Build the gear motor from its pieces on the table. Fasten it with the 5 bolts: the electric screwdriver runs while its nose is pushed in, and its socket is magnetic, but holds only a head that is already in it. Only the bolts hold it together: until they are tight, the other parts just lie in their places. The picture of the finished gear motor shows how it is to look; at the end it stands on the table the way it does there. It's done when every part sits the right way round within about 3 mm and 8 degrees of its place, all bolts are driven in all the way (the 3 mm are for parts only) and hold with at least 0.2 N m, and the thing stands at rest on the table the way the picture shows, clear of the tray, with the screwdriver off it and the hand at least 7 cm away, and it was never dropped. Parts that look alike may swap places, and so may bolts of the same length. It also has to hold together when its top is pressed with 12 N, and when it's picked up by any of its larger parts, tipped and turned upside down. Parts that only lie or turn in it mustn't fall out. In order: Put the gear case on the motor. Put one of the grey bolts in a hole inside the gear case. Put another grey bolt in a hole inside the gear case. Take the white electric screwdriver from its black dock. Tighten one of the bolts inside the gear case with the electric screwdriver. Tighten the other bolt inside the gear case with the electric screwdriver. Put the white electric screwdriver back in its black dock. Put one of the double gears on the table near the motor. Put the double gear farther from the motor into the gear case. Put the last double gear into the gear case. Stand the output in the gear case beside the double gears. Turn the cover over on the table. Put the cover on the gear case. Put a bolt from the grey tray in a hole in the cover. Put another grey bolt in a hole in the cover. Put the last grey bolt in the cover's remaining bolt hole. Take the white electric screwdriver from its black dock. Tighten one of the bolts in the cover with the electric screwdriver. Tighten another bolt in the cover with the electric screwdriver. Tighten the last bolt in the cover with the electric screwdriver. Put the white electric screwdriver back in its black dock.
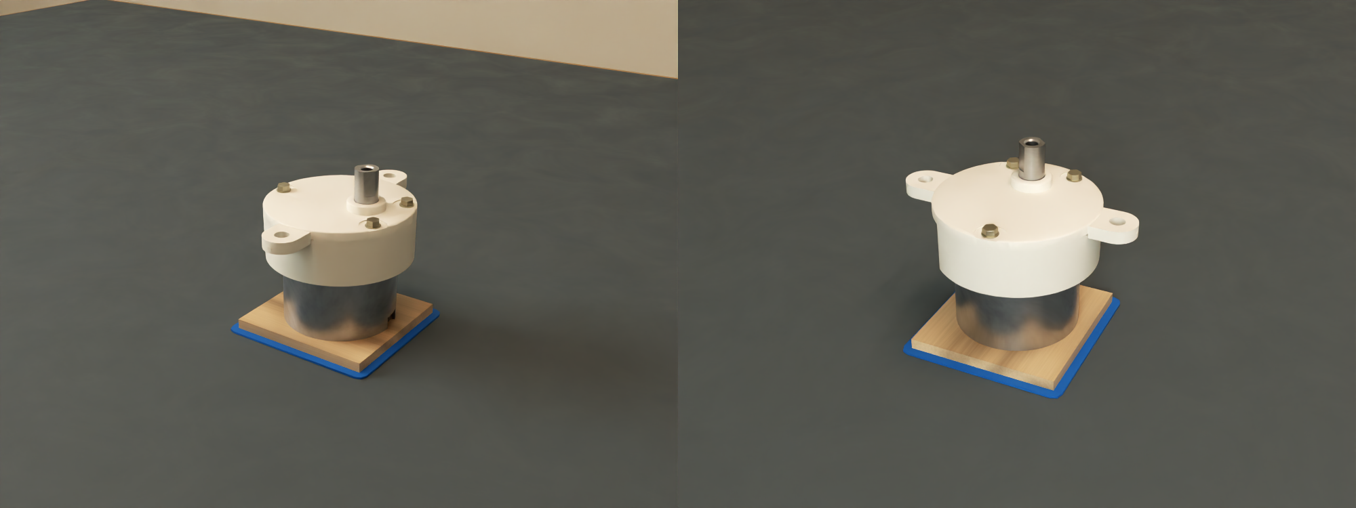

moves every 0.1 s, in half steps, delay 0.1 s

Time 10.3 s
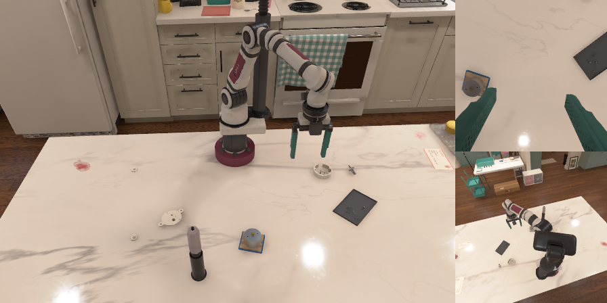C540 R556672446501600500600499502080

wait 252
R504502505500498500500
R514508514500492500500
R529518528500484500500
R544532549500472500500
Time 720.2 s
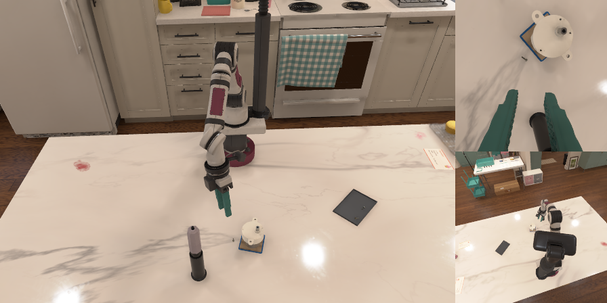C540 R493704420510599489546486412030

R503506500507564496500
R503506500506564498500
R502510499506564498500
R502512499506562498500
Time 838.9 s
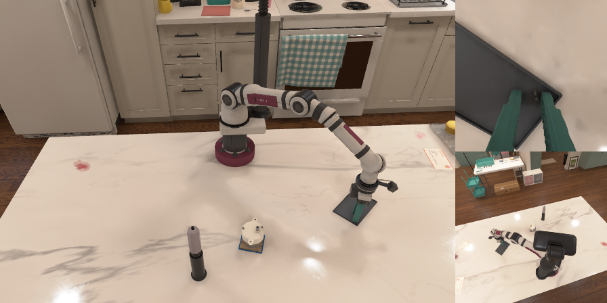C540 R605741443500600500475500403022

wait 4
R501500502
R502500506
R504500507
R502500509
R502500512
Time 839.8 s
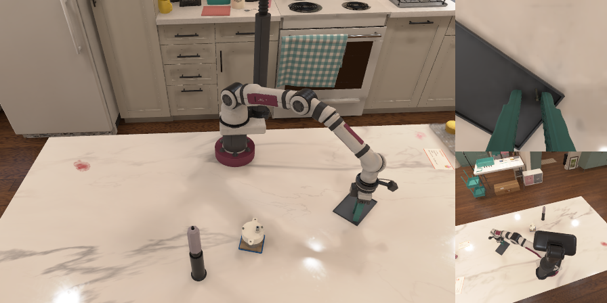C540 R606741444500600500475500403022

R500500513
R502500512
R501496510
R501490507
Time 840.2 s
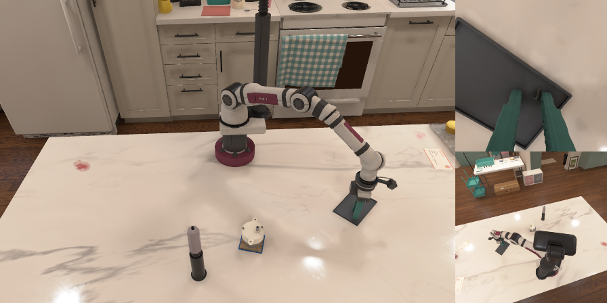C540 R606741446500600500475500403022

R500478503
R500468500
R500464500
R500468500
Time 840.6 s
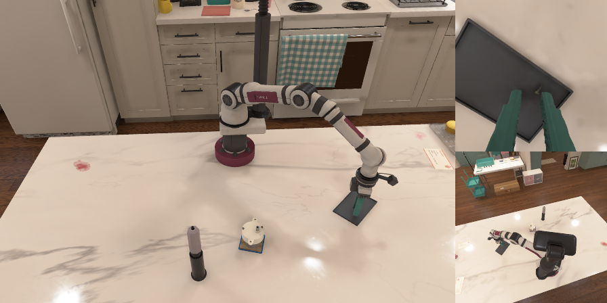C540 R606737447500600500475500403022

R501482502
hold
hold
hold
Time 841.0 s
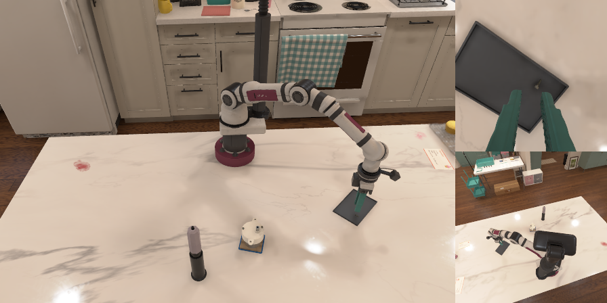C540 R606733447500600500475500403022

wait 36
R500498500505500496500
R503498503511500491503
R504500507520500481500
R505500509531500469496
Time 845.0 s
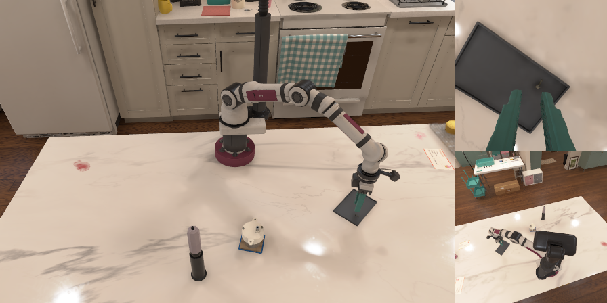C540 R606733447503600503475504403024

R506498510536502459500
R509496511537504454500
R511494509534506451500
R509492505532508447500
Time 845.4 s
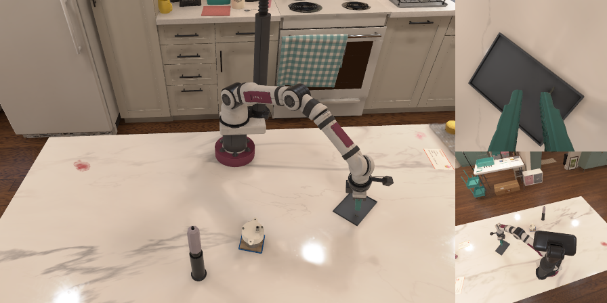C540 R608733450527593525478531408020

R508492504528514446500
R508490504525518445500
R507490502520524446503
R506490498516530450497
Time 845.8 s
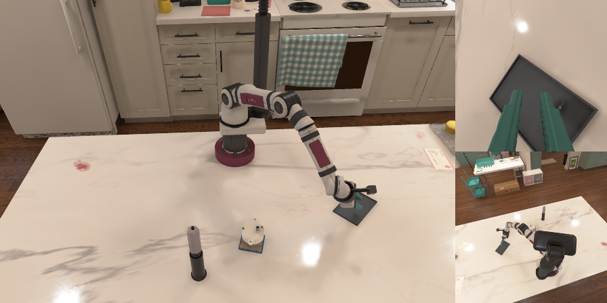C540 R610731451560570537487555418020

R505490493508536454500
R504490492501540460492
R502494490492544468500
R501496489484548474500
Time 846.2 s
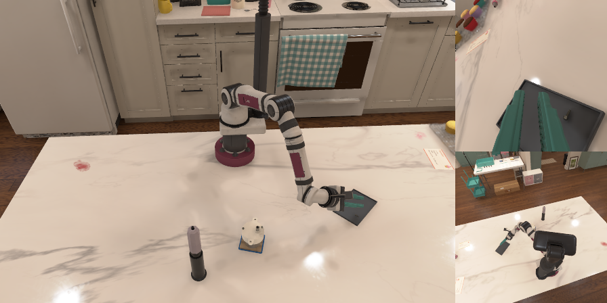C540 R610729450587544523488564424015

R497500487474548485500
R493502485466546497500
R493502488462542508500
R493502488457538515500
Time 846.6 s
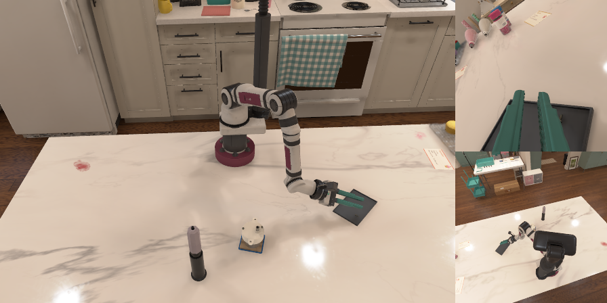C540 R610729448593534487469554422015

R491504489455532522500
R491504489455528527500
R492506491459524529500
R495510494462520526500
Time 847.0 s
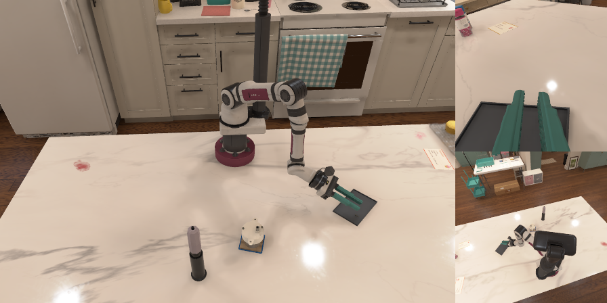C540 R607730445581537456445523420015

R497514497474514519500
R500518500486508509500
R502514499
hold
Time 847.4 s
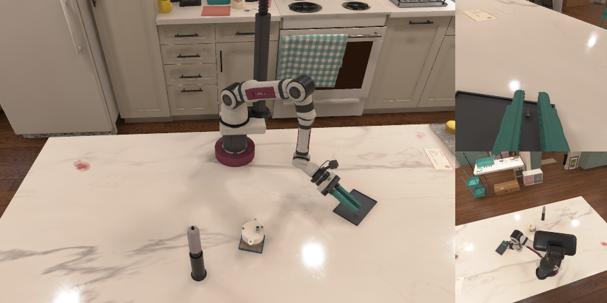C540 R606733445571538441436500423015

hold
hold
R501500502
hold
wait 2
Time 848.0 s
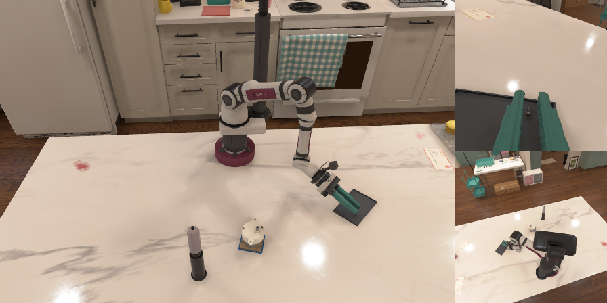C540 R607734445571538440435500424015

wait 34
R500508500500500500496
R501522502500498500500
R500530503
R500530503
R500520500
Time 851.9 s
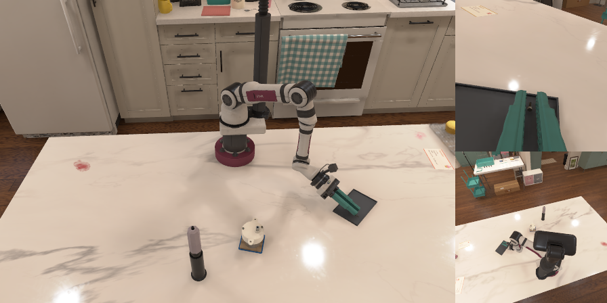C540 R607737445571538441436500423011

R503512497
R502508499
hold
hold
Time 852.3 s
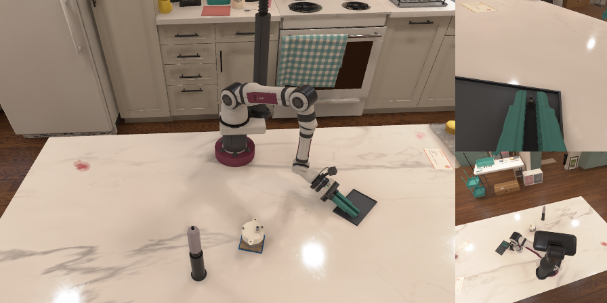C540 R607740445571537441436500423011

hold
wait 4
R500506500501500502489
hold
hold
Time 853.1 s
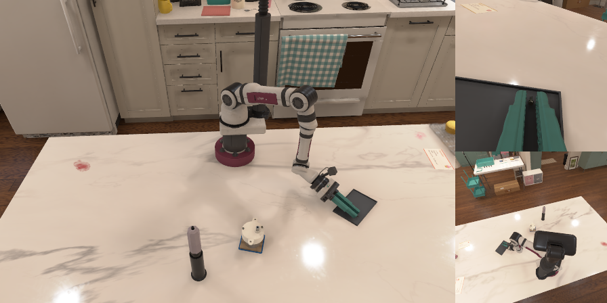C540 R607740445572537441436500423010

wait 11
R498502501
R498494501
R494480499503498500500
R485460492509496495500
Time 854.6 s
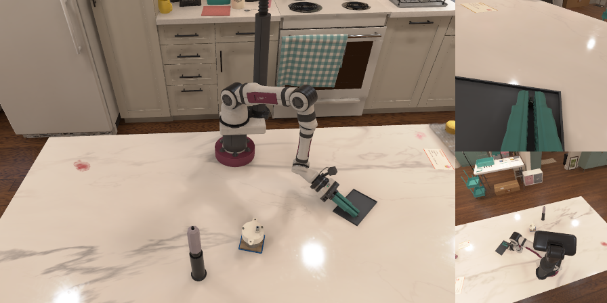C540 R607739445571537441436500423006

R472448485518492487500
R455446480526488481500
R441448479532484476500
R428450479535480476500
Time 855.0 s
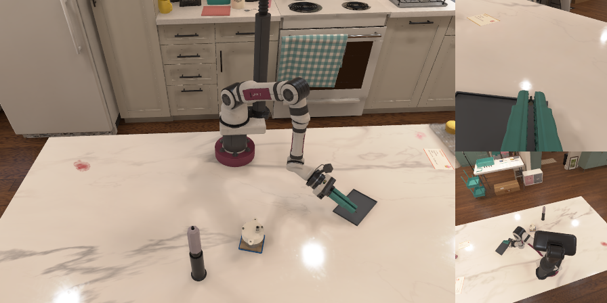C540 R601730442577538449440513421006

R421454480535476476500
R415462477531470482500
R413468474526466491500
R410472471519462505500
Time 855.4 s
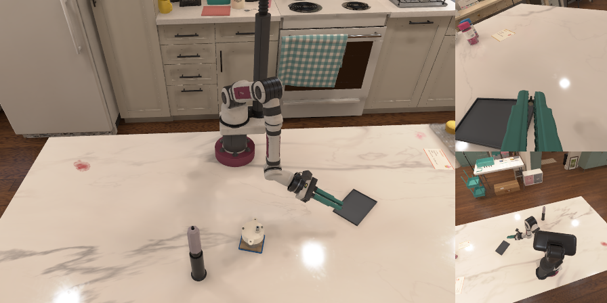C540 R586721438589535471457540419006

R410476471511460517500
R412482472503460529500
R414488472500462537500
R419492471496464545500
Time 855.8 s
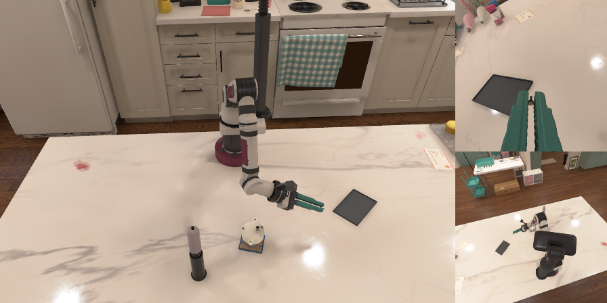C540 R568716432589545499476545414006

R422496472494468552500
R424498472492474556500
R427498472491478557500
R430502472491482557500
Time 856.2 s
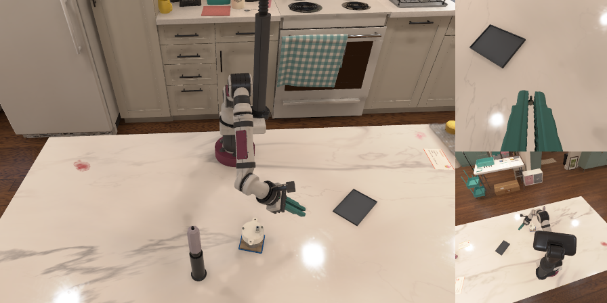C540 R552715427568572514482535408006

R430504472489486559500
R430500472489488559500
R431496474487490560500
R433498475487492560500
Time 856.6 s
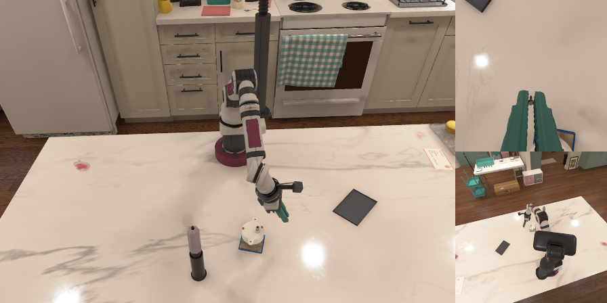C540 R538715421534593514481521404006

R435500479488494557500
R445506478489496549500
R459516482489496540500
R474528488492496528500
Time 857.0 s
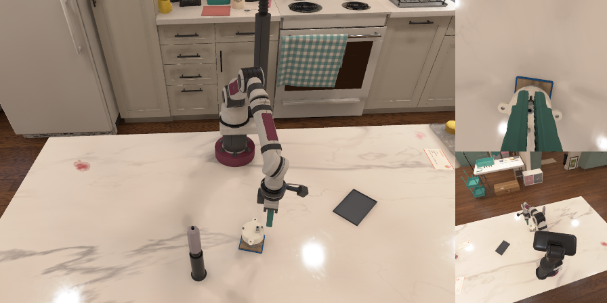C540 R525715417497600507480506402006

R484532493496498517500
R492526496
R497518500500500503500
hold
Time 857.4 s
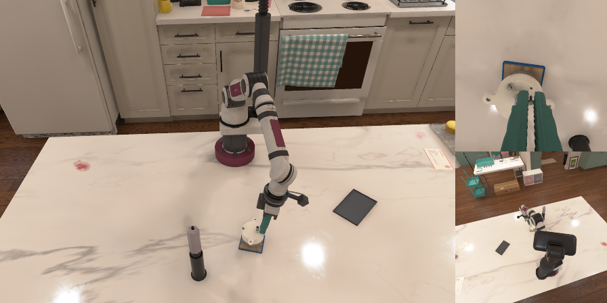C540 R521720415483599503481500402006

hold
R500500500
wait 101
R500502500
R501508502
